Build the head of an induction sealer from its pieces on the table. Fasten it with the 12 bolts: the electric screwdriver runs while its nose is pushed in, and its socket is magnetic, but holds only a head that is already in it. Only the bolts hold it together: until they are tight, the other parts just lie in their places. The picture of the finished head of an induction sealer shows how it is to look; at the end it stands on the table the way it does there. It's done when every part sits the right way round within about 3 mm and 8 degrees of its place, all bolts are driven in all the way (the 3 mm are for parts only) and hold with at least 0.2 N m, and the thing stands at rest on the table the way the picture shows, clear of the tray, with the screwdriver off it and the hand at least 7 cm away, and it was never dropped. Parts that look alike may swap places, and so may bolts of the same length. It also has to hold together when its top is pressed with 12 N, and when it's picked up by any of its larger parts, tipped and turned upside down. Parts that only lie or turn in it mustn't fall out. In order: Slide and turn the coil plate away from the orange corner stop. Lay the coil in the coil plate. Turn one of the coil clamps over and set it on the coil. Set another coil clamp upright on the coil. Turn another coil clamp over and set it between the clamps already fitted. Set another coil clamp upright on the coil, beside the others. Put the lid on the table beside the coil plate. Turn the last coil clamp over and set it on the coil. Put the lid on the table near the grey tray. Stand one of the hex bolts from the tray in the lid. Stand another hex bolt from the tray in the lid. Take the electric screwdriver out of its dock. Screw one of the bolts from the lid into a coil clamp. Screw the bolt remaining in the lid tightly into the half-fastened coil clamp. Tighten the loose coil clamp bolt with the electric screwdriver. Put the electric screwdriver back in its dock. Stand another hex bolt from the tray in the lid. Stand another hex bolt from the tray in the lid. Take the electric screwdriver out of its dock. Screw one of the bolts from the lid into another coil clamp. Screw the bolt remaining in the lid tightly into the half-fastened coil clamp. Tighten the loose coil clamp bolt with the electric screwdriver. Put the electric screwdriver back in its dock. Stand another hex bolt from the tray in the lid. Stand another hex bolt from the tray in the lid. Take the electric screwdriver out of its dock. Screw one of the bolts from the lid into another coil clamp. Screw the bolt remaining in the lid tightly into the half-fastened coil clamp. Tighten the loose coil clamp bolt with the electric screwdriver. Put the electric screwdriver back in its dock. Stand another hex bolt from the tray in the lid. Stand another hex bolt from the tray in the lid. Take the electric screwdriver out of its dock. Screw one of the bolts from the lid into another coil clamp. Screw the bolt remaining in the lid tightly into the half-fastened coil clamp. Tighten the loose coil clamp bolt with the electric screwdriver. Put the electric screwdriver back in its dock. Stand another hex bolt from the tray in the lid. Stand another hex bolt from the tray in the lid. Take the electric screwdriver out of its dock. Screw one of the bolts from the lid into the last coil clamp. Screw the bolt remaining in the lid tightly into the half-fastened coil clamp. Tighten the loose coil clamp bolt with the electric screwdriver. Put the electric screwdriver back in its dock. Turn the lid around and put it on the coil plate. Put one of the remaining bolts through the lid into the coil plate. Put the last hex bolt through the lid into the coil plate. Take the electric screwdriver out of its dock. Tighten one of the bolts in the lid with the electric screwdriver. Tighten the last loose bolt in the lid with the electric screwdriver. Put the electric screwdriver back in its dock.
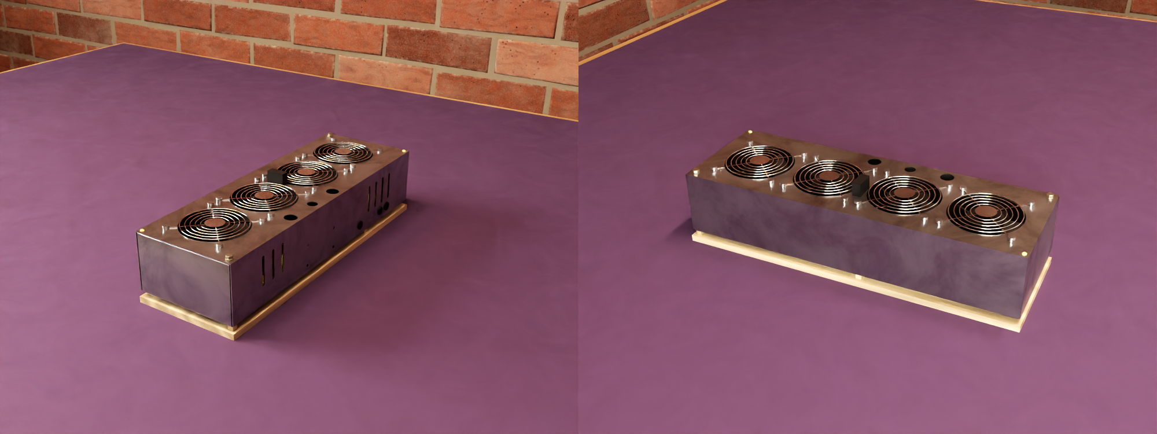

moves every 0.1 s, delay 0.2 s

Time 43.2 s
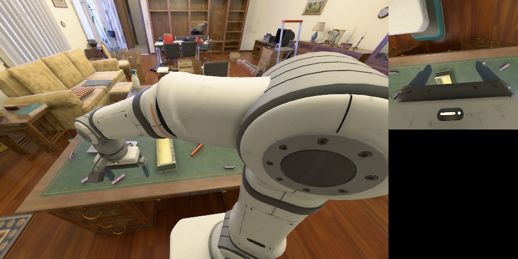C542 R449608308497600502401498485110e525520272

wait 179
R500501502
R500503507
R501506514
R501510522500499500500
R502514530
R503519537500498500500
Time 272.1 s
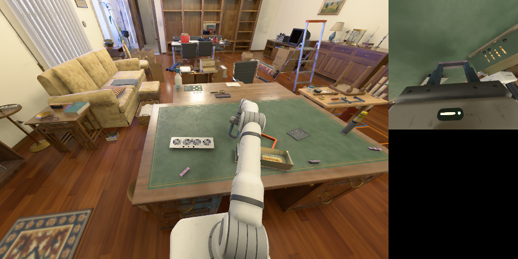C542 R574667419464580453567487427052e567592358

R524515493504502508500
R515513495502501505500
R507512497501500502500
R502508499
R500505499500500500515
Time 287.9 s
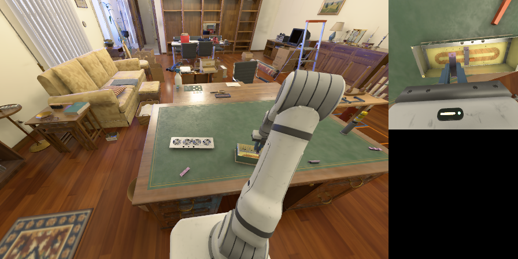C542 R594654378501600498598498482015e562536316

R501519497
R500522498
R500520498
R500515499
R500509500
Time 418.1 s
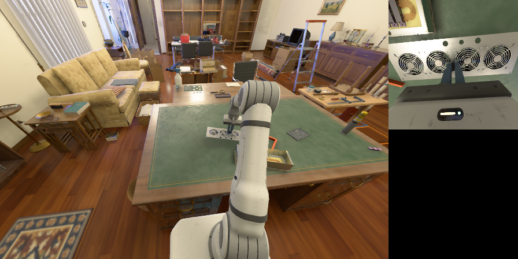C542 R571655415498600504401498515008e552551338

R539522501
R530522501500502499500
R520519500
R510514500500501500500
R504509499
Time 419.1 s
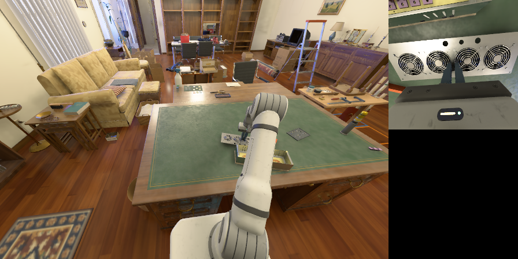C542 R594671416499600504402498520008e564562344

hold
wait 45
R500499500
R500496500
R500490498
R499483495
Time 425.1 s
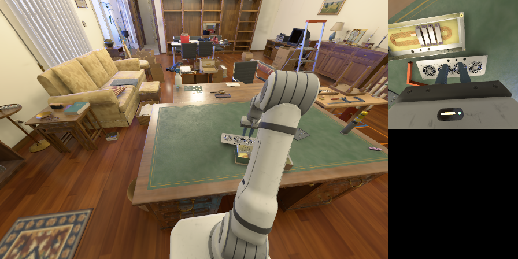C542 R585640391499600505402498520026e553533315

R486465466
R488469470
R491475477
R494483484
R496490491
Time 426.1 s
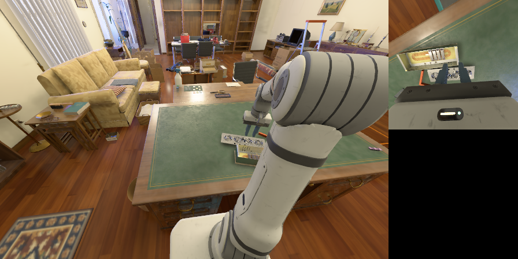C542 R577618370499600504402498519026e544522291

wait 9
B498500500
B489500500
B476500500
B466500500
B461500500
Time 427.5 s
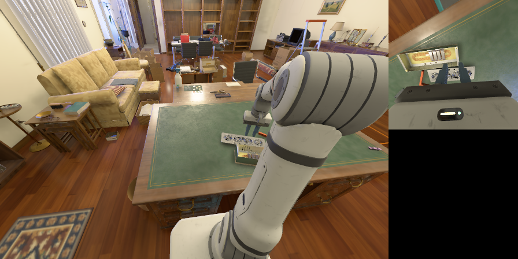C542 R577618370499600504402498519026e545523289

B463500500
B472500500
B484500500
B494500498
R502500500500501500500 B499500493
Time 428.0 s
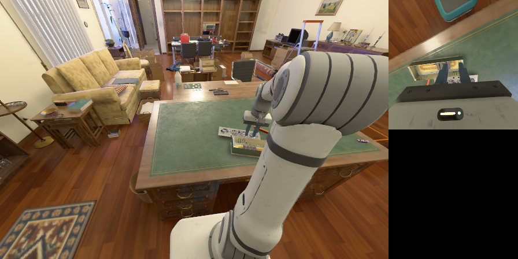C542 R577618370499600504402498519026e544522291

R507500498500502500500 B500500485
R512500495500503500500 B500500474
R516500494500503500500 B500500465
R517500495500504500500 B500499456
R517500494500504500500 B501499447
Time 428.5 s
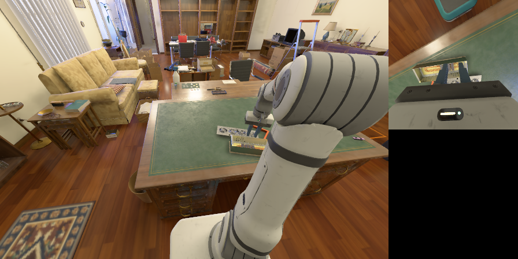C542 R580618369499600504402498522026e545523291

R517500493500504500500 B501499438
R518500493500504500500 B501499428
R517500493500504500500 B501498420
R516500493500504499500 B500497412
R516500493500504499500 B500497405
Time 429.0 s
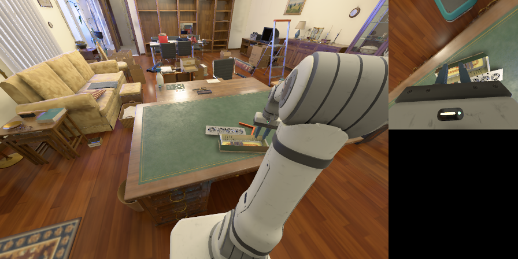C542 R589618366499600504404497529026e547523291

R515500493500504500500 B500496399
R514500493500503500500 B501495394
R512501496500502500500 B500494391
R509500496500502500500 B499495387
R508498494500502499500 B500493385
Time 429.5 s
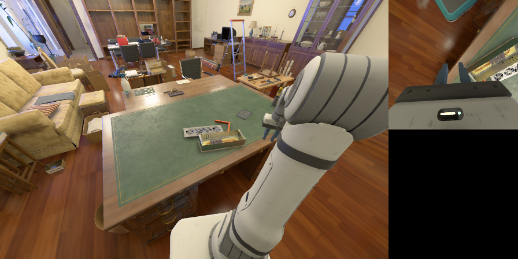C542 R598618361499600504407498536026e551523289

R508500498 B501490385
R508501500500501500500 B501492382
R502498496 B501491381
R502498498 B505487387
R502505507 B502491393
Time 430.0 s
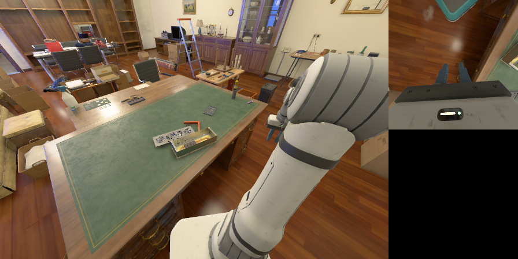C542 R602618360500600504408498538026e551523290

R490498501500499500500 B501492392
R492497500 B504487400
R500505510499498501500 B503488409
R486500505500496500500 B499492413
R485494500501497499500 B502487418
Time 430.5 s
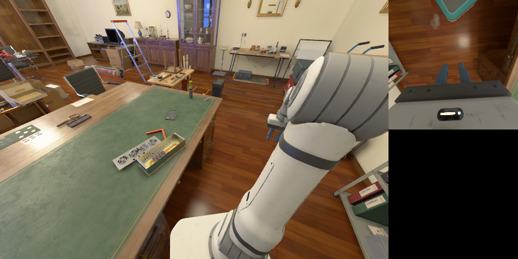C542 R600618361499600505408498538026e550523290

R497504510499498500500 B501486423
R493502507499498500500 B497490427
R489495498501498499500 B498486429
R497502506500498500500 B498483435
R498503506500498501500 B496486438
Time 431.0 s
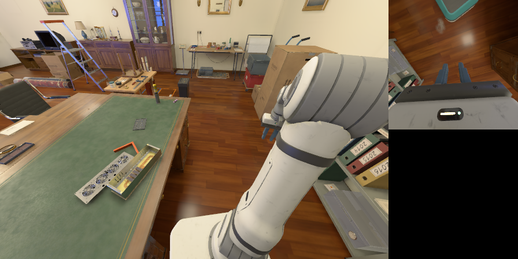C541 R596617364500600504406498533026e551523292

R492497500501498500500 B496484442
R494500503500498500500 B497482449
R494502506499498500500 B496483453
R490498503500498500500 B497482459
R491499504500497500500 B498481467
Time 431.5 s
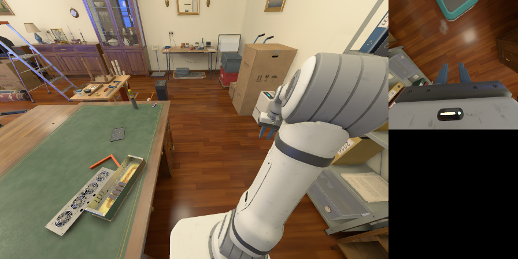C542 R593618365499600504405498530026e548523291

R490501506500497500500 B498481476
R485500506500496500500
R485499506500496500500 B501481490
R489501506500497500500 B505481493
R491501504500498500500 B509481498
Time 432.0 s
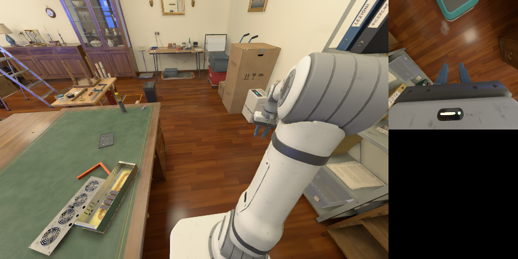C542 R586618369499600504403498523026e547523293

R490500503500498500500 B513481505
R489500504500497500500 B518481511
R489500505500497500500 B522482516
R490500504500498500500 B525482517
R493500502 B529483518
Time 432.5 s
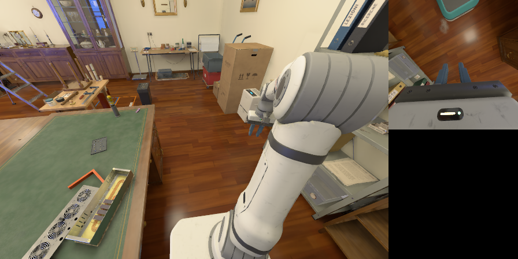C542 R581618371499600504402498519026e545523294

R496500501500499500500 B532483518
B536484518
R498500500 B539484518
R498500501 B542485518
R498500500 B545485518
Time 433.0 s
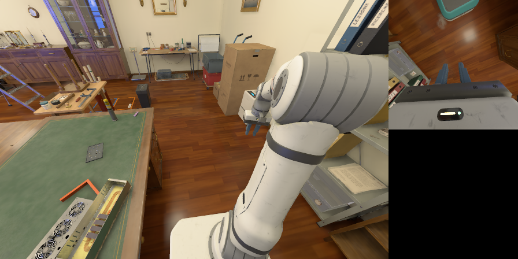C542 R578618372499600504401498517026e545523295

B547486518
R499500500 B549487518
R498500500 B552488518
R498500500 B554488518
R498500500 B555489519
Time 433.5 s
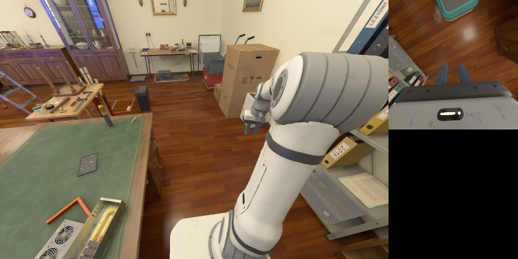C542 R577618372499600504401498517026e544523296

B555490519
R498500500 B556491519
R498500500 B557491519
R498500500 B558492519
R498500499 B558493519
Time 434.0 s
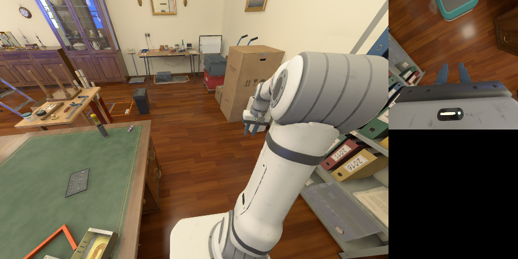C542 R576618372499600504401498517026e544523295

B557494519
R498500500 B556495519
B556495519
R498500500 B555496519
R498500500 B553497519
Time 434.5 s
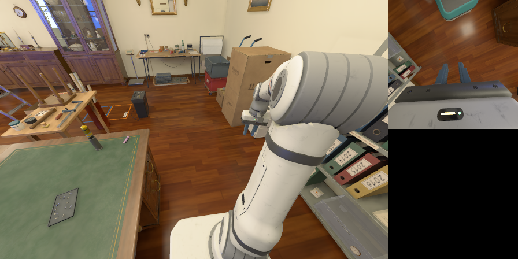C542 R575618372499600504401498517026e544523292

B551498519
R499499499 B549498519
R498500499 B547499519
R498500499 B545500519
B542500518
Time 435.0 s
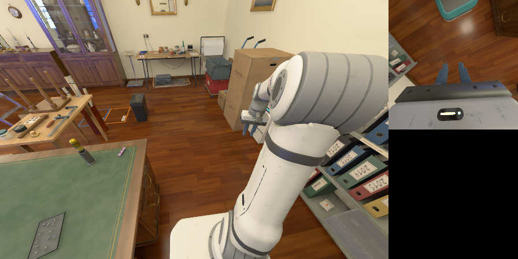C542 R574618372499600504401498517026e544523292

R499499499 B539501517
B536501516
B533502514
R501500498 B530502513
R502499498500501500500 B526503512
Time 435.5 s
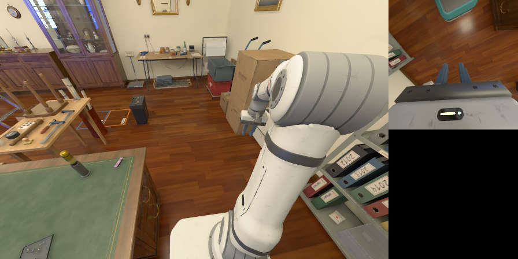C542 R573618371499600504401498517026e543522291

R502499498 B522503510
R502499498 B518503506
R503500498500501500500 B515504504
R504500497 B511504502
R504500497501501500500 B506504500
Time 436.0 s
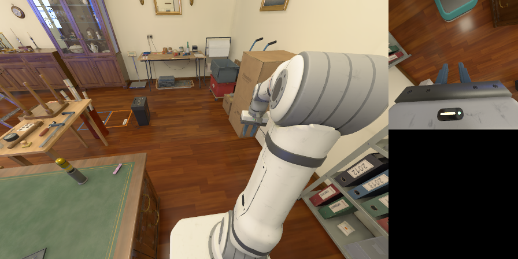C542 R574618371499600504402498517026e544522291

R503499498501501500500
B501504503
R498500501 B500504509
R492500503500498500500 B500504517
R487499502500497500500 B500505527
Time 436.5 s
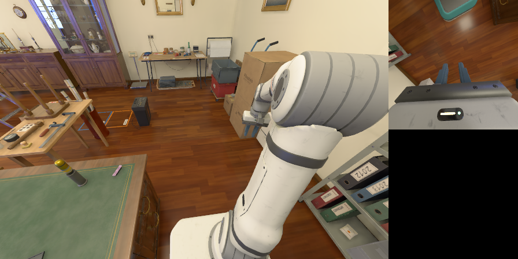C542 R576618370499600505402498519026e544522291

R484500504500496500500 B500505536
R482501505500496500500 B499505546
R482500504500496500500 B500505555
R482500503500496500500 B500506564
R482500503500496501500 B500506573
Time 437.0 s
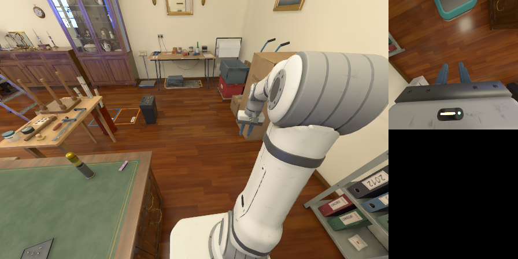C542 R569618372499600504401498514026e542522291

R482500503500496501500 B500507581
R483500503500496500500 B501507587
R484500502500496500500 B501508595
R485499501500497500500 B501509600
R486500501500497500500 B502511603
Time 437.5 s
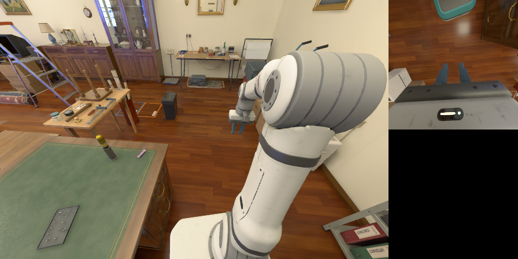C542 R559618374498600504400498506026e540522291

R487501501 B502511609
R489500500500498500500 B502512614
R490500500500498500500 B504514613
R491501502 B503513613
R499499499500499501500 B502514616
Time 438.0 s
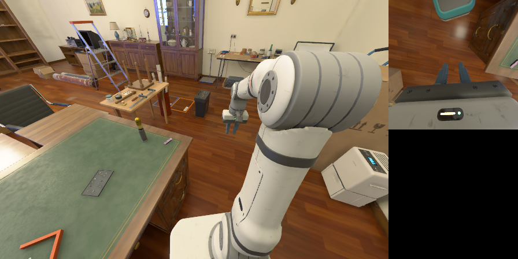C542 R552618375498600504400498501026e538522291

R499498497 B506519609
R496502502500501500500 B506517601
R511501499500503500500 B503514598
R514497496 B504519594
R501501502500502499500 B504520587
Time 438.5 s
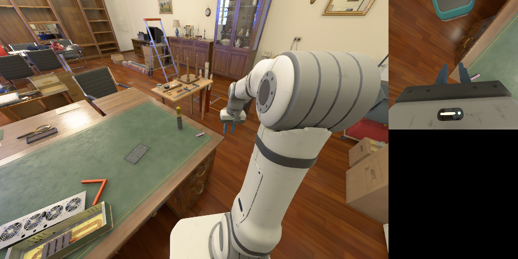C542 R550618374498600504400498501026e536522291

R508501499500502500500 B499515586
B502520584
R500502502500502500500 B501523574
R505502500 B498519573
R513498495500502500500 B499522572
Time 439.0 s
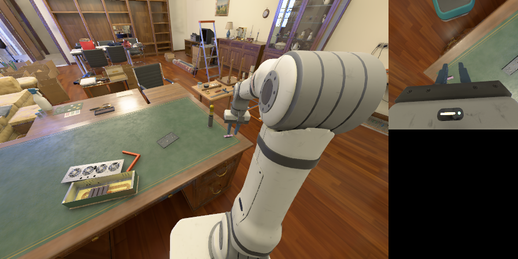C542 R555618373498600504400498504026e540522289

R502500500500502499500 B499525564
R502501501500502500500 B496522560
R512498494500502501500 B497524558
R506500498500502500500 B498527549
R505502501500503500500 B496525540
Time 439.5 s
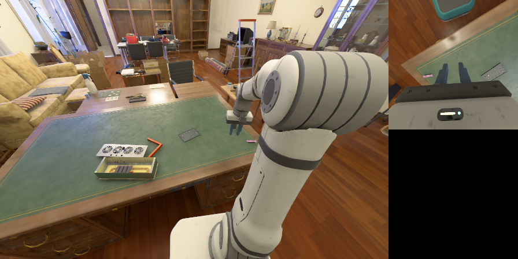C542 R557618373498600504400498508026e539522290

R516499495500503500500 B496525536
R512499496500503500500 B496527529
R508500499500503500500 B496527522
R513499496500503500500 B497527516
R512500496500503500500
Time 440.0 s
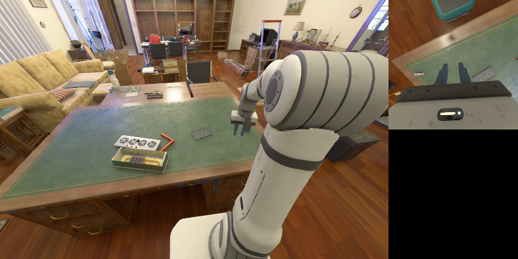C542 R563618371498600504401498513026e541522289

R509501499500503500500
R509500497500502500500
R506499498
R502500500
R501500500
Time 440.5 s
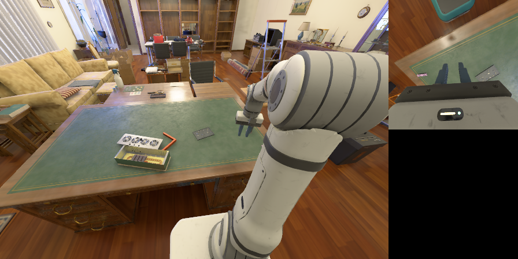C542 R568618370498600504402498518026e542522289

R501500499500501500500
hold
hold
hold
B500500500
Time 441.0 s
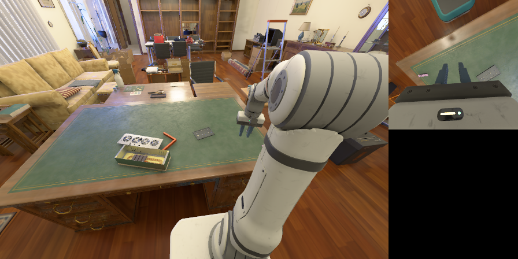C542 R569618369499600504402498519026e542522289

hold
hold
hold
hold
hold
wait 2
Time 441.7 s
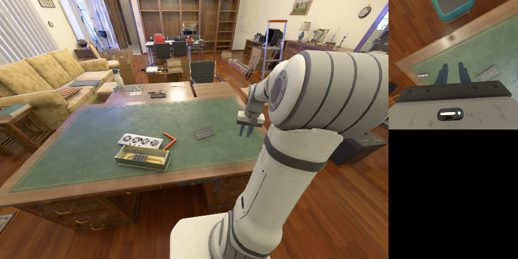C542 R569618369499600504402498519026e542522289

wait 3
B503500500
B512500500
B523500500
B533500498
R502501501 B539499497
R503500500 B539499497
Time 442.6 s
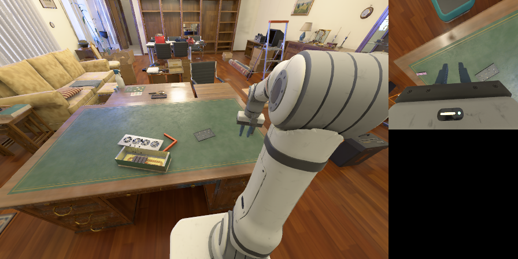C542 R569618370499600504402498519026e542522290

B535499497
B528499497
B517499497
hold
hold
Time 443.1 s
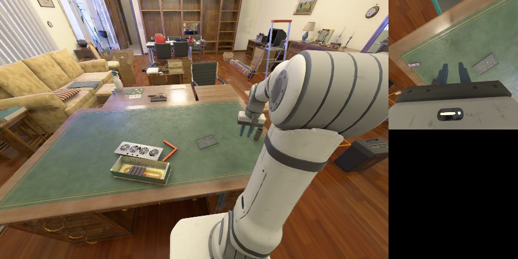C542 R570618369499600504402498519026e542522289

hold
hold
hold
hold
hold
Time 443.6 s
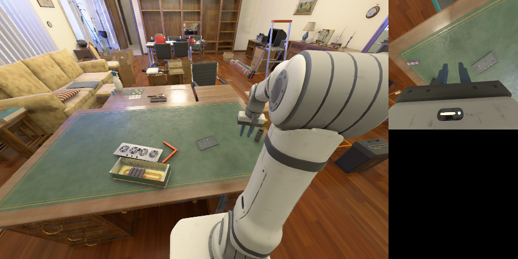C542 R570618369499600504402498519026e542522289

hold
hold
hold
B500500500
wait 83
R501501500500502501540
R503502500501505503540
R507505499501509505540
R510510499502515508540
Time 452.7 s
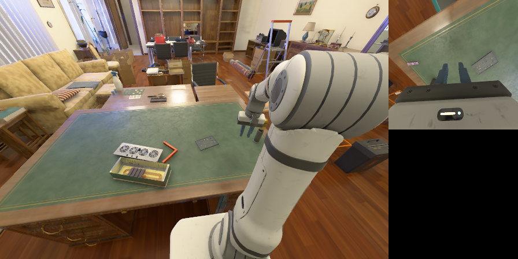C542 R570618369497600504402497521033e543522289

R513513499503521510540
R516514500503525512540
R517514500503527513532
R519514500503528514500
R519514500503528514500
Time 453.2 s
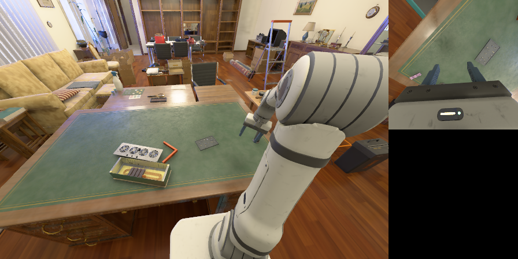C542 R576625368482598512418478553078e549523293

R519515499503528513500
R520516500503528513500
R521515500502528513500
R522515501502529513500
R521515501502529512500
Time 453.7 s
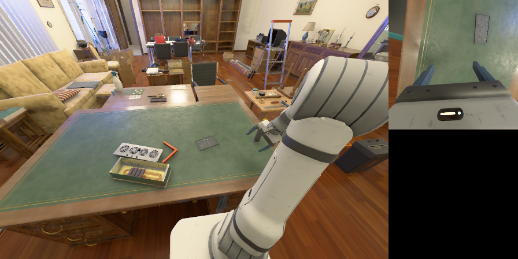C542 R585633367470591529458460582096e556525295

R522515501502528512500
R522515501501528513500
R523516501501529513500
R524516500501529512500
R525517499501529512500
